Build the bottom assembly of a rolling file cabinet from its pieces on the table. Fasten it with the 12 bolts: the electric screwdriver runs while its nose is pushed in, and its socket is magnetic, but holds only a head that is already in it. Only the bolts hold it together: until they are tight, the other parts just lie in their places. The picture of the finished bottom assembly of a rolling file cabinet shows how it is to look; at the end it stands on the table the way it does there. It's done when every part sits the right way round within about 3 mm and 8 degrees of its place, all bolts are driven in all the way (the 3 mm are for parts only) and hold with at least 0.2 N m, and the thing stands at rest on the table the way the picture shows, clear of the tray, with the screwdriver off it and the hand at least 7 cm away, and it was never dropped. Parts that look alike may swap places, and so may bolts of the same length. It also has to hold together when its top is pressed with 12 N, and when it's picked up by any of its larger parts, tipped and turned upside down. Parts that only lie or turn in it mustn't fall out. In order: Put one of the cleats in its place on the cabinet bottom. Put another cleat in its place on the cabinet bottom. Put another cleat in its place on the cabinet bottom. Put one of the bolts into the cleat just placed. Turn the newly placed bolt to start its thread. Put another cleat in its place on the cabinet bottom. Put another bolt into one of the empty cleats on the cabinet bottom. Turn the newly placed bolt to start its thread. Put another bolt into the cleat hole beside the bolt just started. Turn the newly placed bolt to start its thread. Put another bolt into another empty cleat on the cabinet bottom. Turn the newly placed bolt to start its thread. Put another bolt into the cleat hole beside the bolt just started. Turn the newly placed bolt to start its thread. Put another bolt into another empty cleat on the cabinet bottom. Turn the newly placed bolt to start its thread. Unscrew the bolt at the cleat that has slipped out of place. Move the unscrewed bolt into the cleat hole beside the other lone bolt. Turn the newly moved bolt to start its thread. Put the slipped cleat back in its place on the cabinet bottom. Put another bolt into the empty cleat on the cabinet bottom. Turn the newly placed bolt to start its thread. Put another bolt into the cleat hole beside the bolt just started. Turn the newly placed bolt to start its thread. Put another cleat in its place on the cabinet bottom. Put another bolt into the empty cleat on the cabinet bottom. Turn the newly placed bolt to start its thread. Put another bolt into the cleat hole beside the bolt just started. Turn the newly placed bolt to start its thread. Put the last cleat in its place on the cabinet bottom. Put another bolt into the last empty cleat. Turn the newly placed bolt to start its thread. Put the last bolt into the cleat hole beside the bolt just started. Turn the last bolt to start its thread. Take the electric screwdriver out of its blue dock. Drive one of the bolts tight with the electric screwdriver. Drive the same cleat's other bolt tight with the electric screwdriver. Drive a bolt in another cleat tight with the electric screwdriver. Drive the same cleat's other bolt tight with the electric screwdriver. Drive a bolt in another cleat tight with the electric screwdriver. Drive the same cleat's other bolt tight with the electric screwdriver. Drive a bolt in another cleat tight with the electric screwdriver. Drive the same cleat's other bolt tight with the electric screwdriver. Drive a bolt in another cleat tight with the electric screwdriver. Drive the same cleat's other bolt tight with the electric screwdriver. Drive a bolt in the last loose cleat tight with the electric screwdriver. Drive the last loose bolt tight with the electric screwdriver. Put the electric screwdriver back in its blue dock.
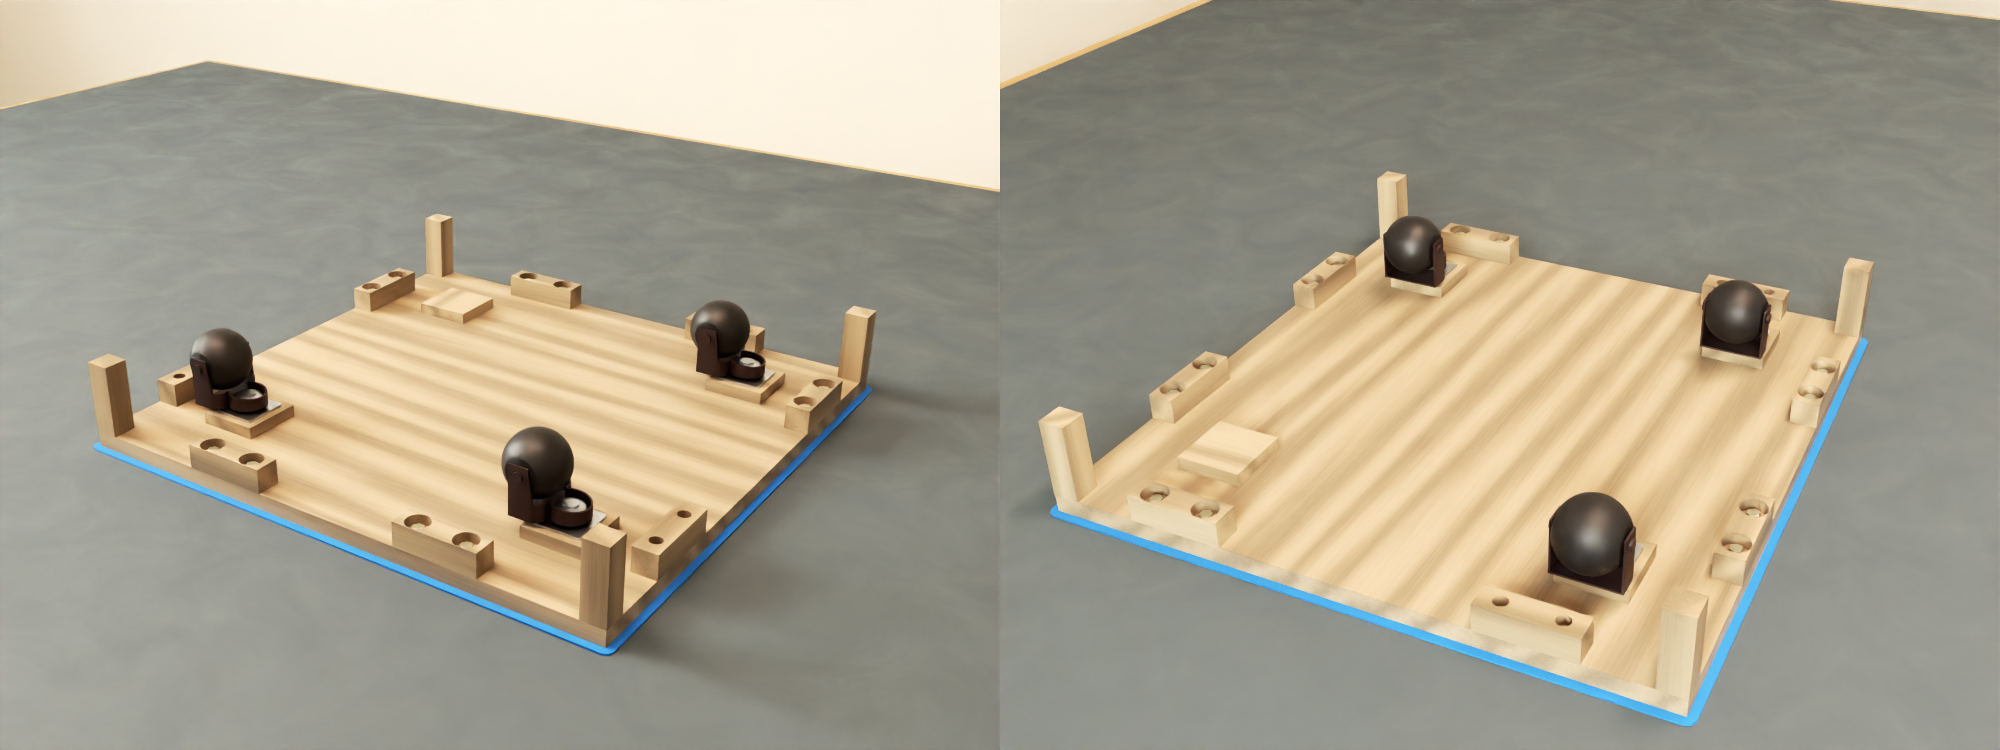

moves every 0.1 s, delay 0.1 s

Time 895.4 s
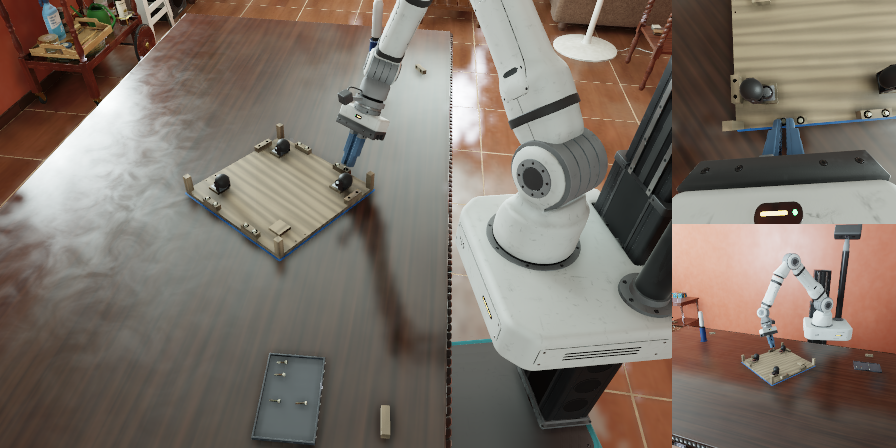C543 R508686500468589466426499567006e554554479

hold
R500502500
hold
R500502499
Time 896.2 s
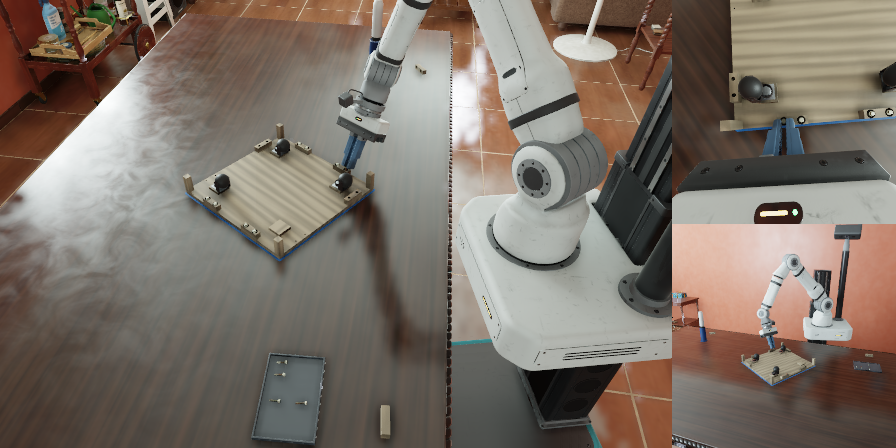C543 R509687500468589466426499567006e553555479

R500500500
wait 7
R500500500500500500507
hold
hold
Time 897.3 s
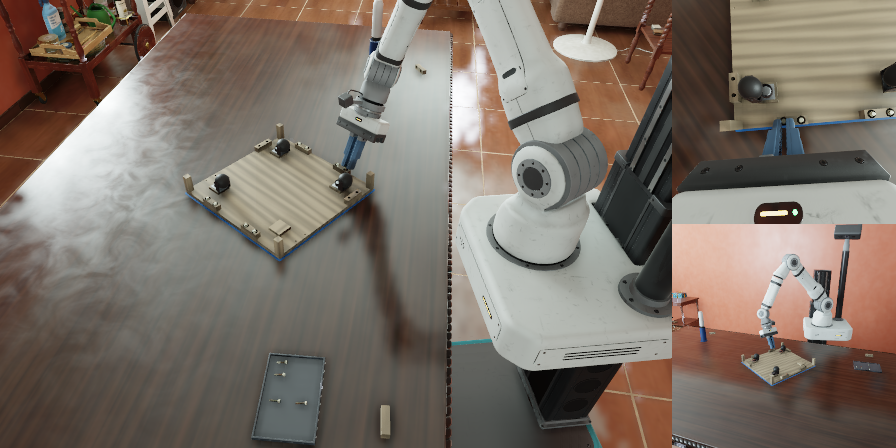C543 R509688500468589466426499567006e553555479

hold
hold
hold
hold
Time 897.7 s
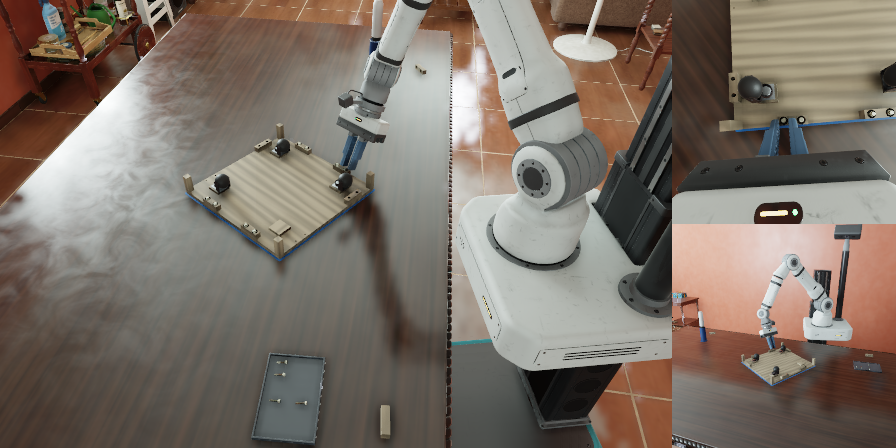C543 R508688500468589466426499567013e553555480

hold
hold
hold
hold
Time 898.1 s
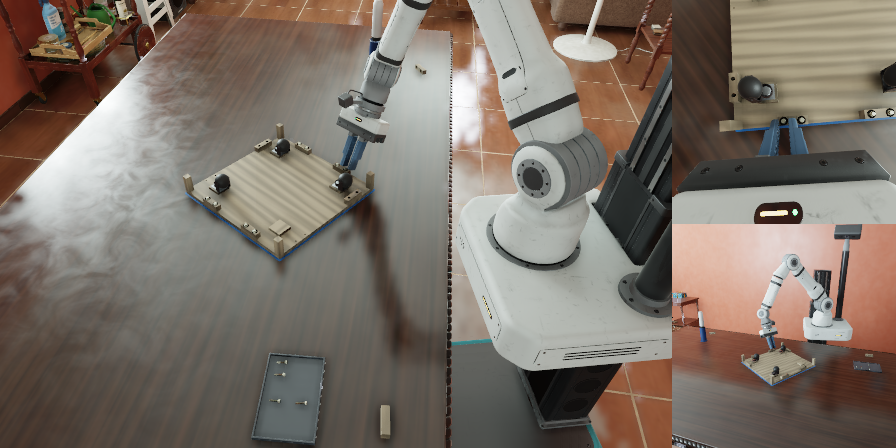C543 R508688500468589466426499567013e553555480

hold
hold
hold
hold
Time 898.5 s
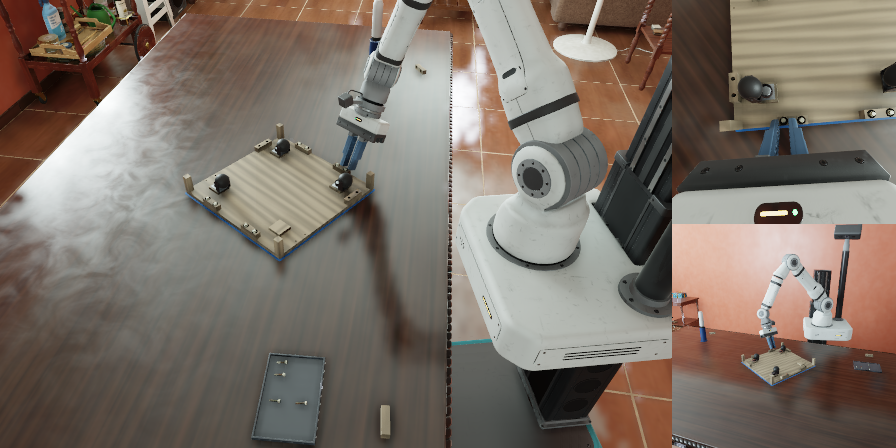C543 R508688500468589466426499567013e553555480

hold
hold
hold
hold
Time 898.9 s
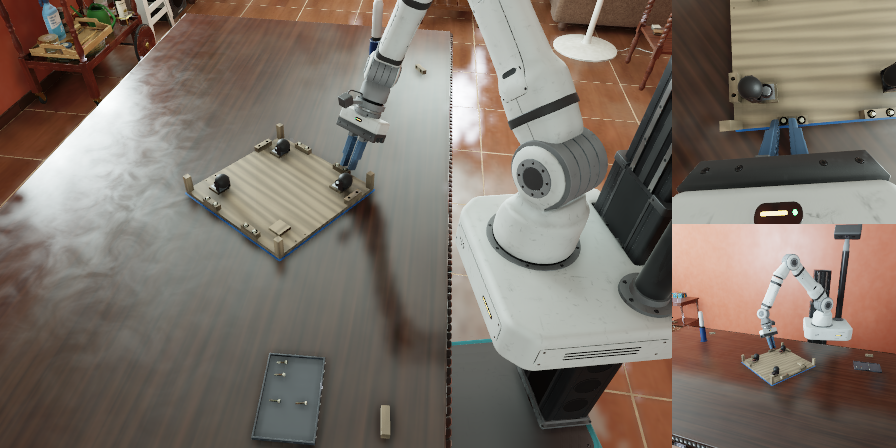C543 R508688500468589466426499567013e553555480

hold
hold
hold
hold
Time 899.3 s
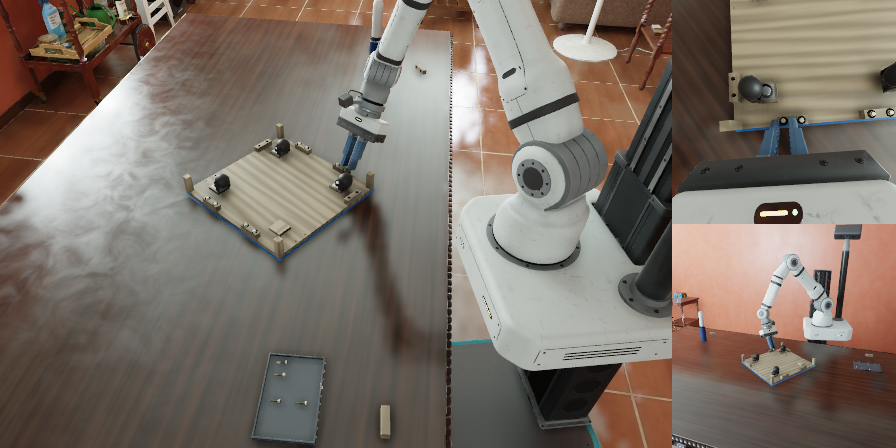C543 R508688500468589466426499567013e553555480

hold
hold
hold
hold
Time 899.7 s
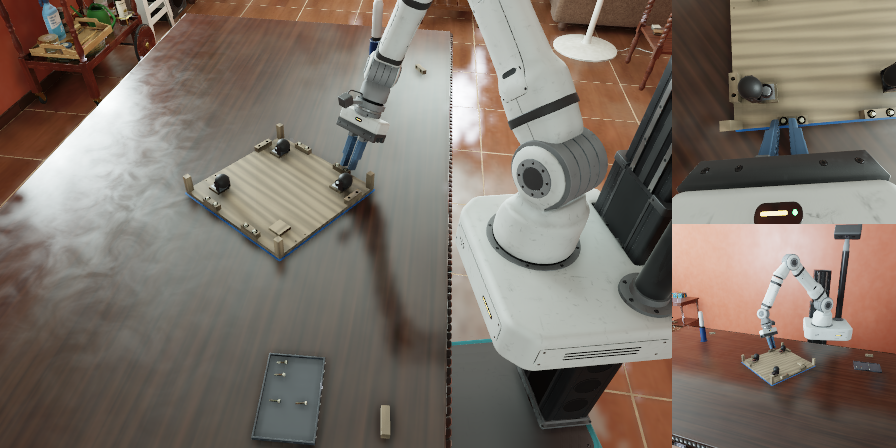C543 R509688500468589466426499567013e553555480

R500500500500500500503
R500498500
R500496500502502499500
R499496501503504497500
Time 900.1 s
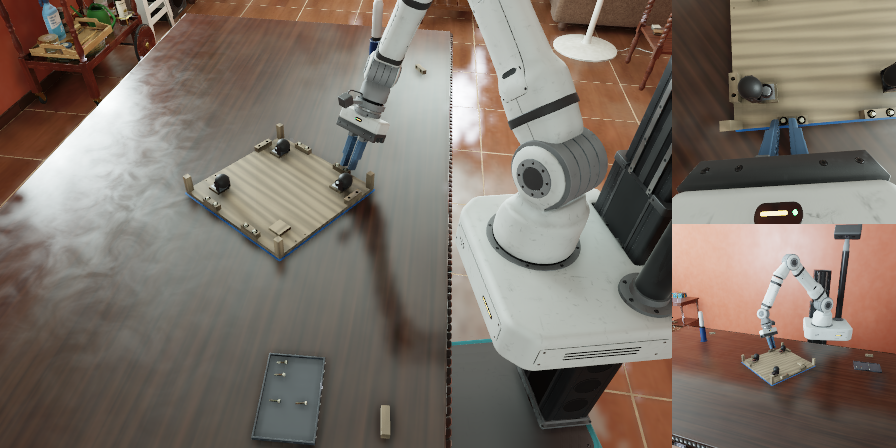C543 R508687500468589466426499567016e553554479

R499497501504505496500
R499498500506507494500
R499499499507508493500
R499499499507509491500
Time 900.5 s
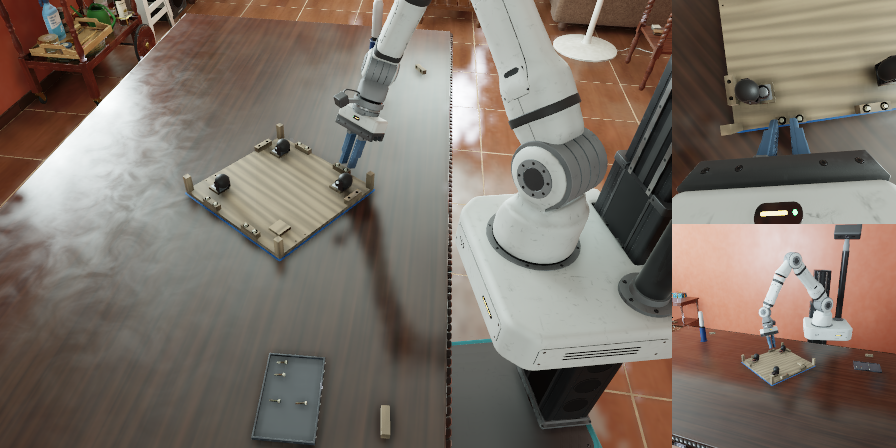C543 R508686500472593476432499574016e552551474

R500500500507510490500
R500499500507510490500
R499499500507510490500
R499499500506509491500
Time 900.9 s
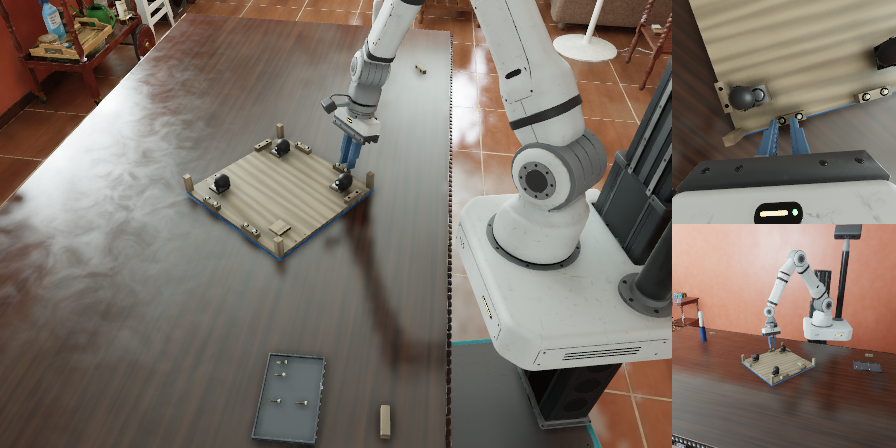C543 R508686500482597487442500582016e550549469

R500500499504508493500
R500500499503507494500
R500500499503506494500
R500499500503505494500
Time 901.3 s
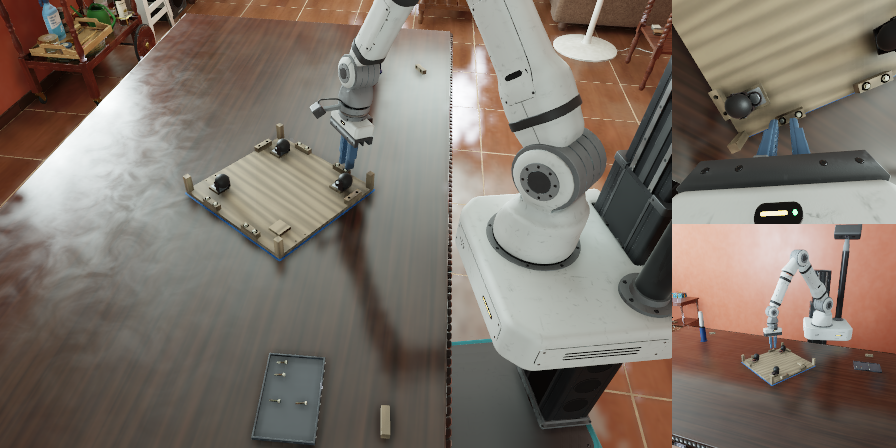C543 R508686499492600496452500588016e548548466

R500499500502504495500
R500499500501503497500
R500500500501502498500
hold
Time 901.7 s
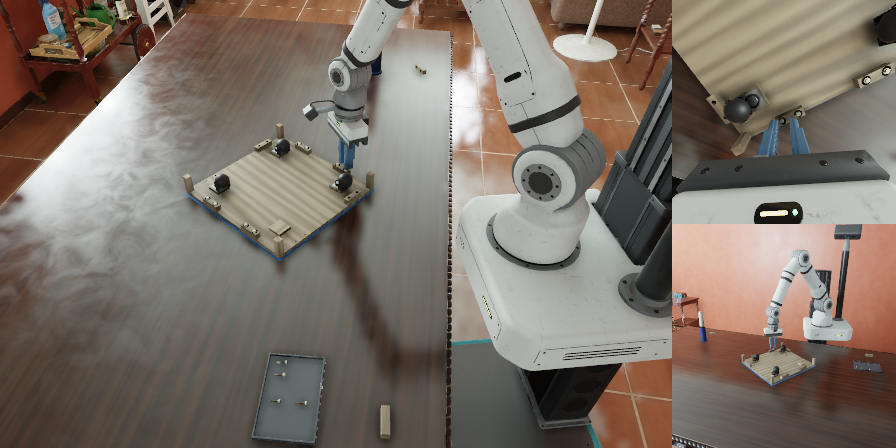C543 R508685499498600499458500591016e546548464

R500500499
hold
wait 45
R500500500500500500494
R500501499
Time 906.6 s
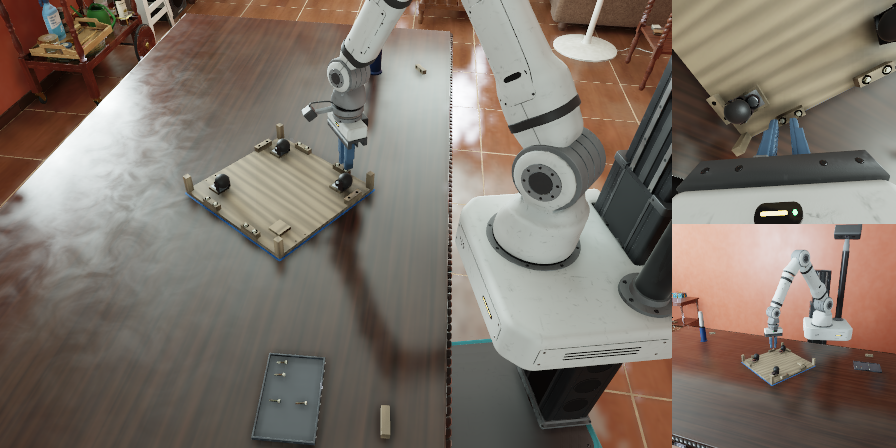C543 R508685499499600500459500591016e545549464

R500502499500500499494
R500503499500500499497
R500502499
R500502499500500500497
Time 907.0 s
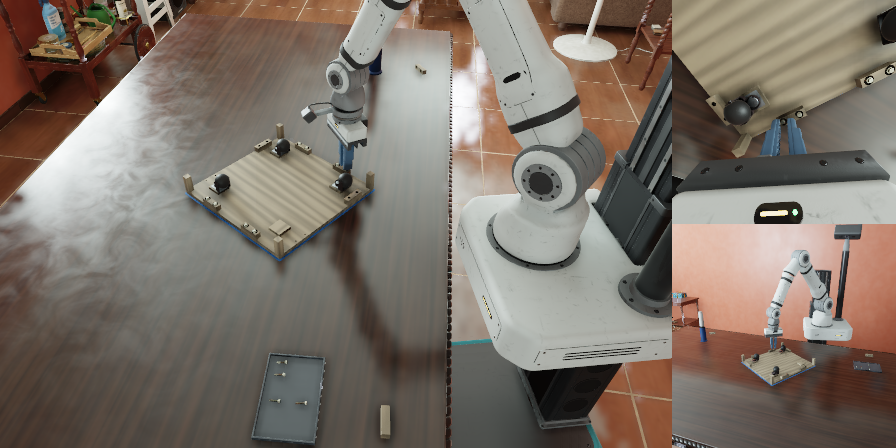C543 R508686499500600500458500591010e545549464

R500501500500500500497
R500501500
R500501500
R500501500
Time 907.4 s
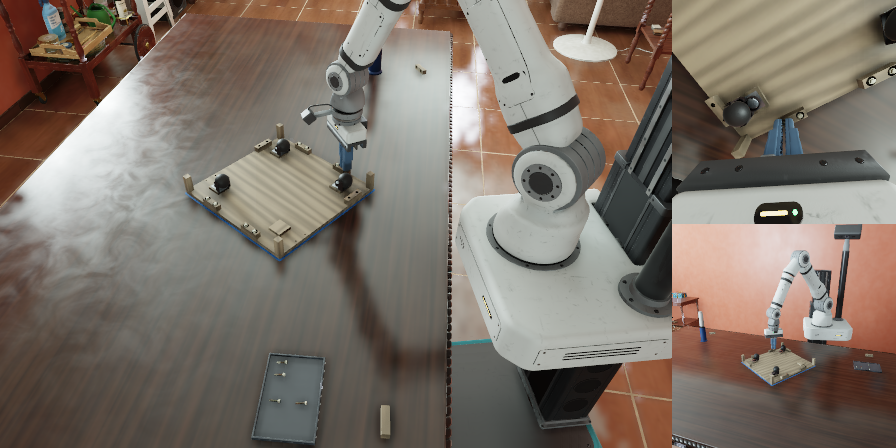C543 R508687499500600500458501591004e544549464

R500501500
R500501500
R500502500
R500500500
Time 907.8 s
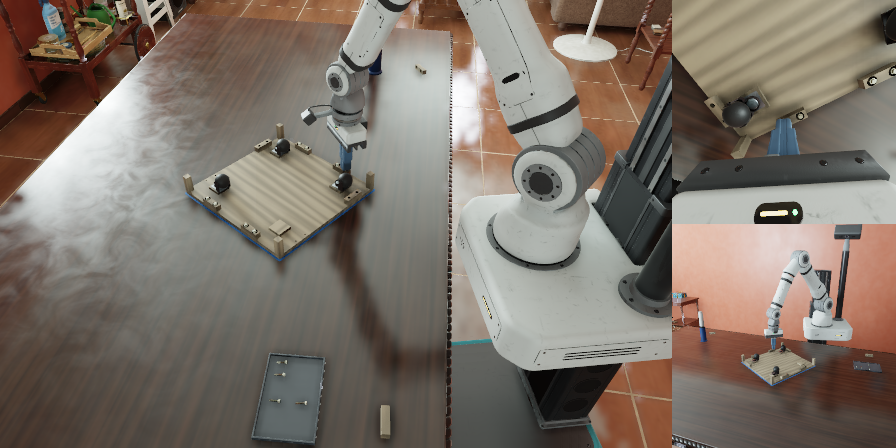C543 R508687499500600500458500591000e544550464

hold
hold
hold
hold
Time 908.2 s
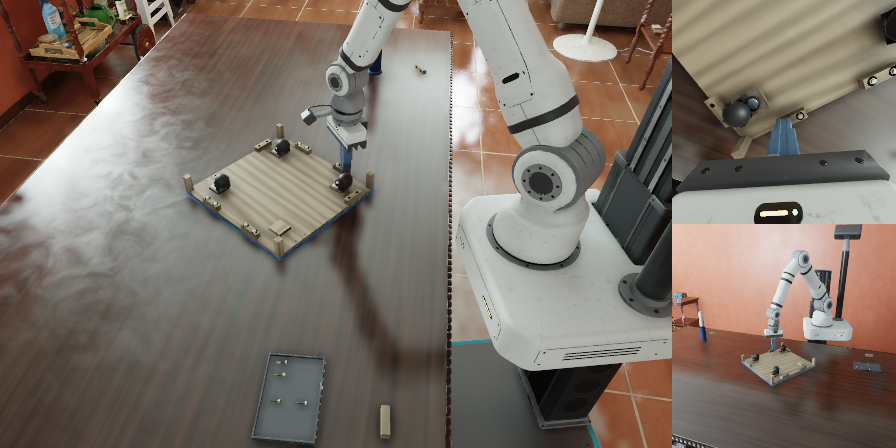C543 R508687499500600500458500591000e544550464

hold
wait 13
R500501500
hold
R501502500500498500500
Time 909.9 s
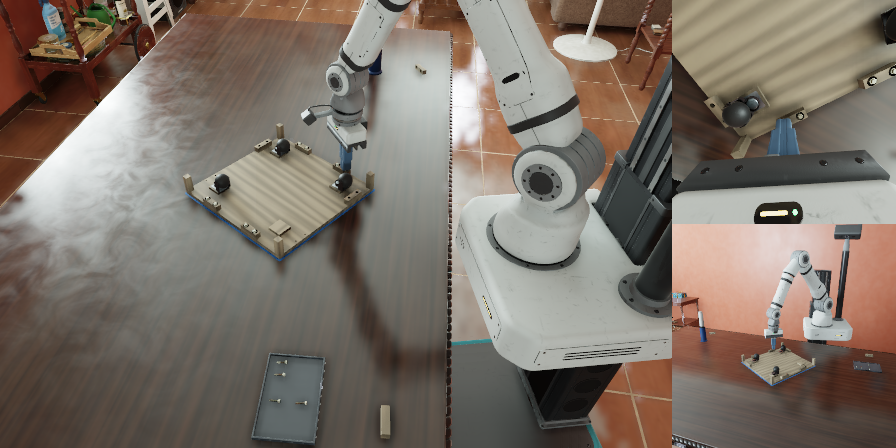C543 R508687499500600500458500591000e544550464

R501502500500483500500
R501502499500465500500
R500502499500455500500
R500502499500452500500
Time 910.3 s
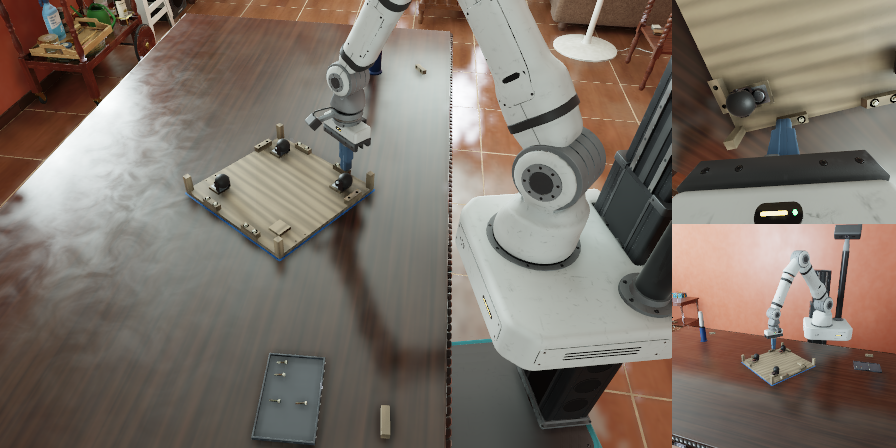C543 R508687499500600500425500566000e544549464

R500502500500452500500
R500502500500452500500
R500501500500452500500
R500501499500453500500
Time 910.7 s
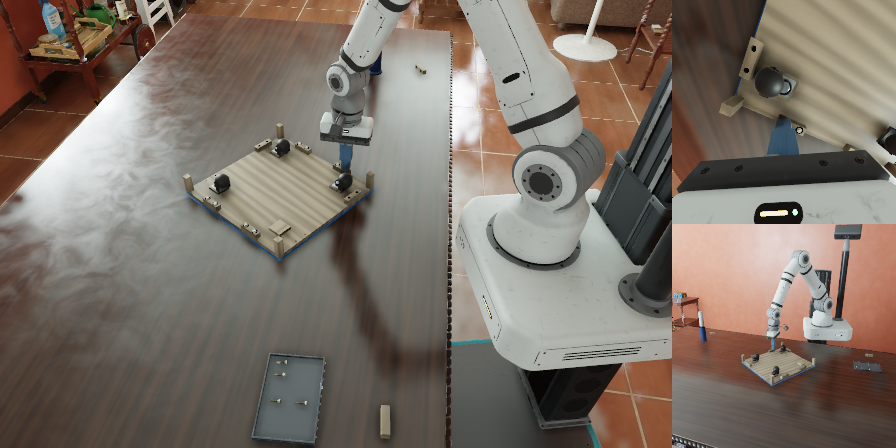C543 R507687499500600501401500511000e544549464

R500501500500453500500
R500501500500454499500
R500501500500470499500
R500501500500490500500
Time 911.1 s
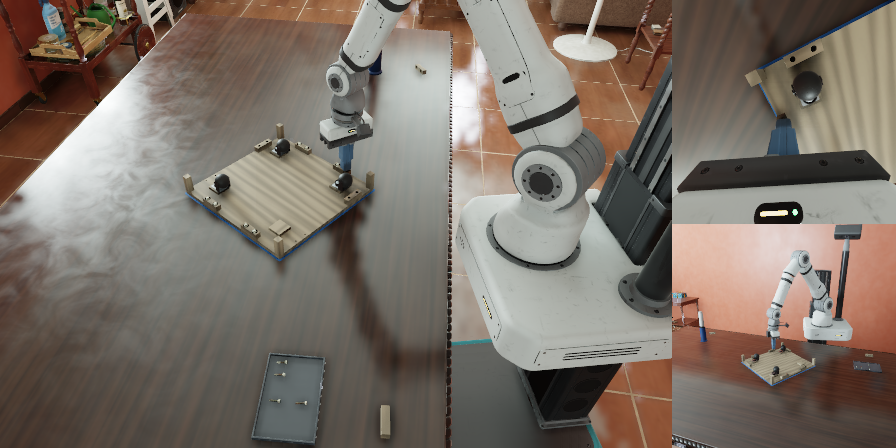C543 R507687499500600501416501446000e544550464

R501502500500517500500
R501502500500539500500
R500502500499550500500
R500502500499553500500
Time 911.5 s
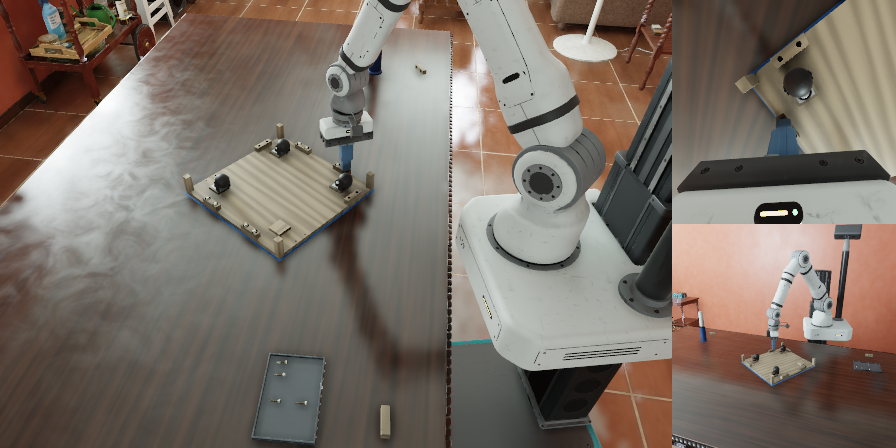C543 R507687499500600500401500487000e544550464

R501502500500554500500
R501501500500553500500
R501501500500553500500
R500501500500553500500
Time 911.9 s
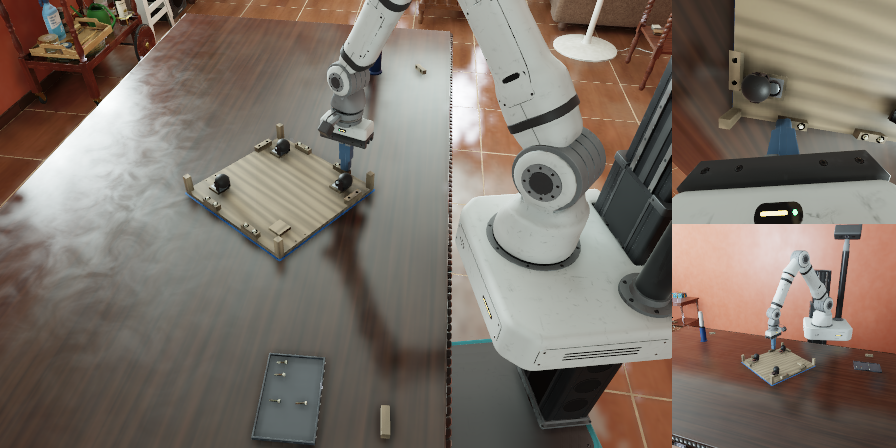C543 R508687499500600500421500561000e544549465

R500501499500553500500
R500501500500553500500
R500501500499553500500
R500501500499554500500
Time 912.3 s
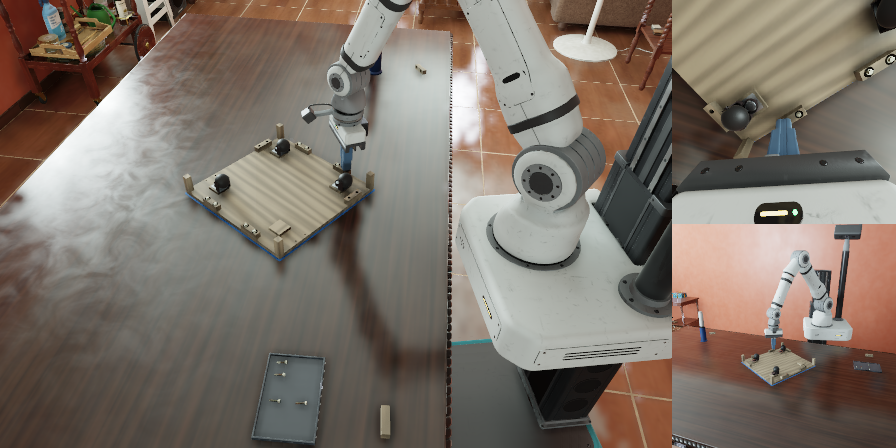C543 R508687499499600500476500597000e544549464

R500501500500554500500
R500501499500553499500
R500501499500553500500
R500502499500553500500
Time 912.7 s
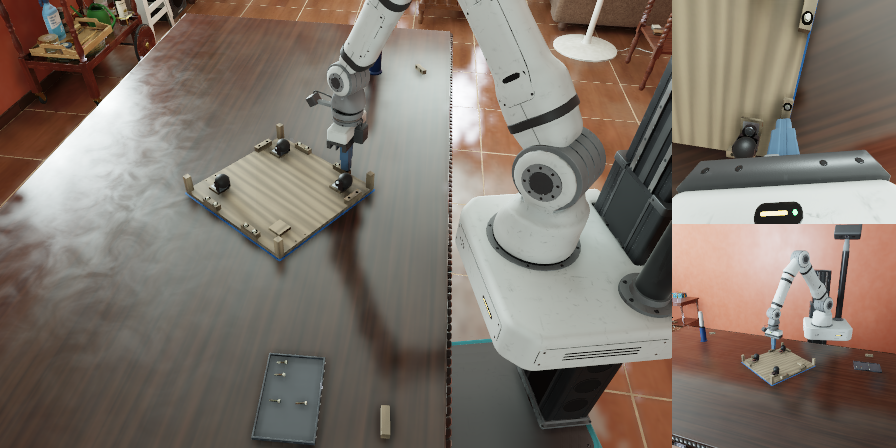C543 R508687498499600500560500580000e544549464

R500501499500553500500
R500501500499553500500
R500502500499553500500
R500502500500553500500
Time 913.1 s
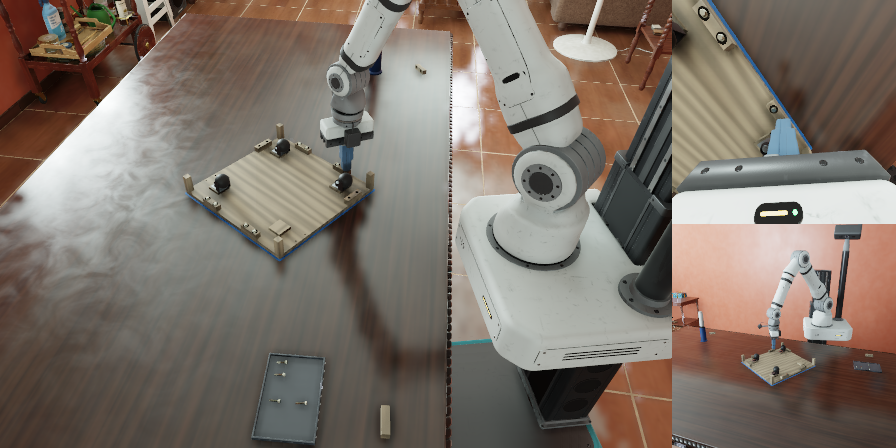C543 R508687498499600500597501525000e544549464

R500502500500553500500
R500502500500553500500
R500501500500553500500
R500501499500553500500
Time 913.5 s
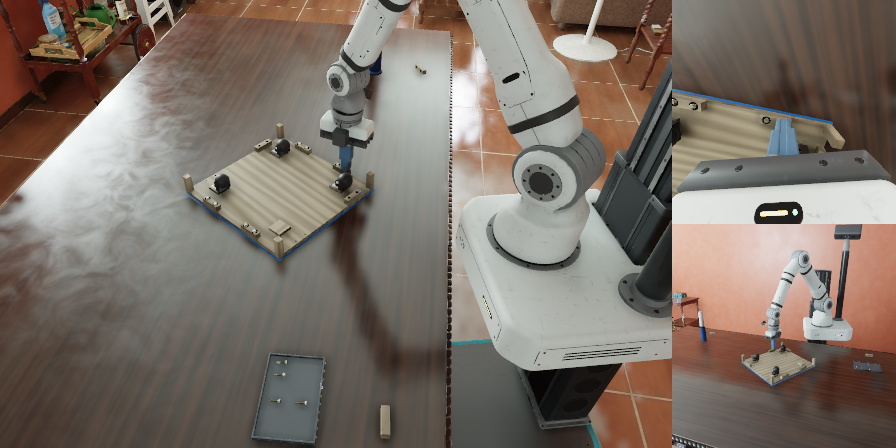C543 R507687498499600500581501442000e544550464

R500501500500553500500
R500501500500553500500
R501501500500554500500
R501501500500554500500
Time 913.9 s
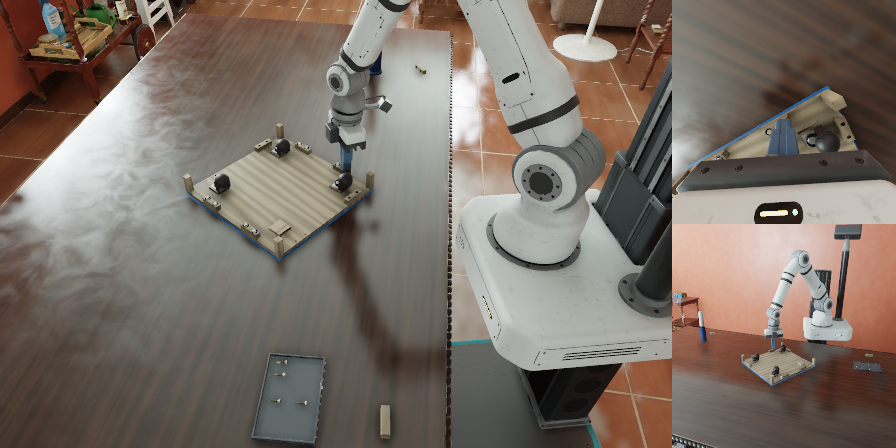C543 R507687498500600501527501404000e544550464

R500501500500553500500
R500501500500550500500
R500501500500533500500
R500501500500514500500
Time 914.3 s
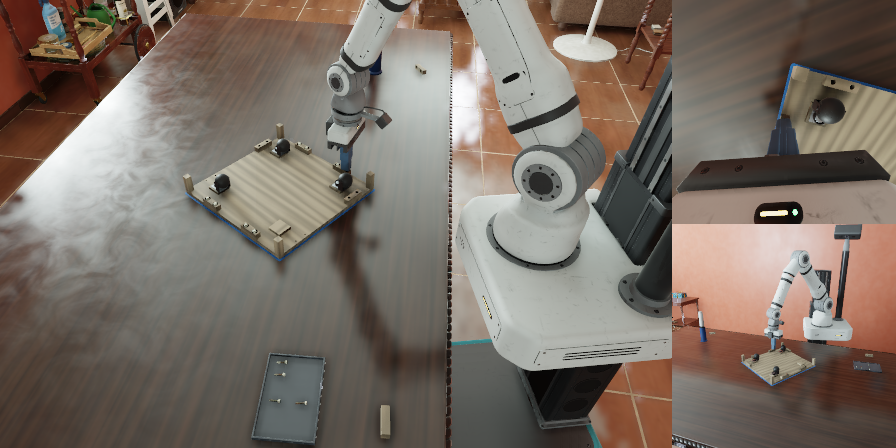C543 R507687499500600500453500412000e544550464

hold
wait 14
R500500500
R500498500500500500514
hold
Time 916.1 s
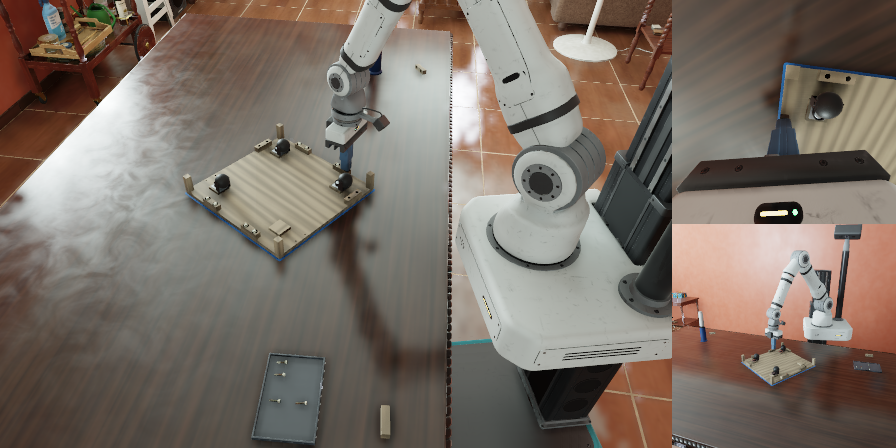C543 R507687499500600500450500413000e544549464

hold
hold
hold
hold
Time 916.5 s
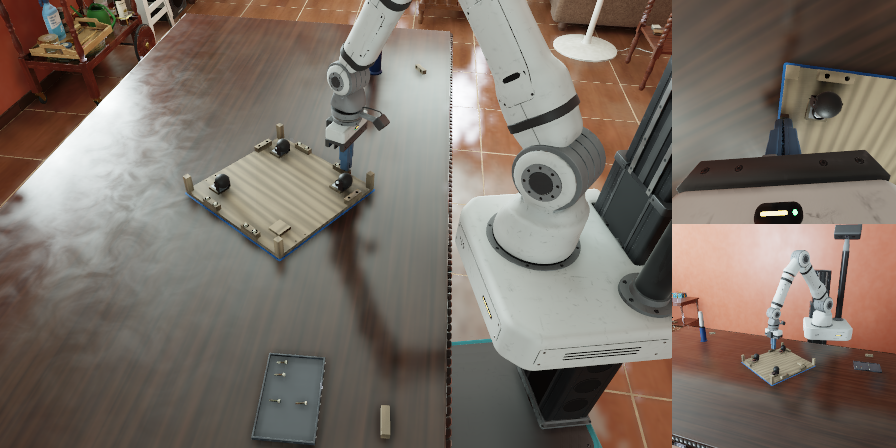C543 R507687499500600500450500413010e545549464

hold
R500501500
R500503499
hold
